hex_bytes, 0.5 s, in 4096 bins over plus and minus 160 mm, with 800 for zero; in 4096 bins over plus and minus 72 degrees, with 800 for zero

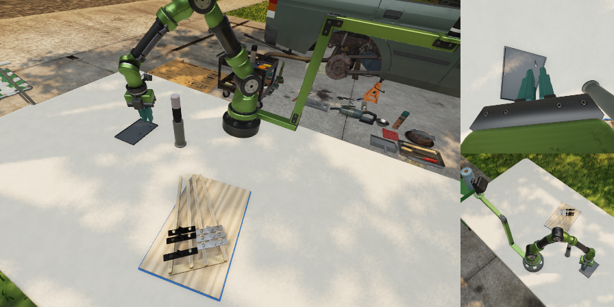R -297 508 707, 5 99 11, 100 -5 2, 13. Camera 562, 6 69 72, 100 -8 0

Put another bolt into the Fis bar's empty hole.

80B7F686F7FF800808DC7
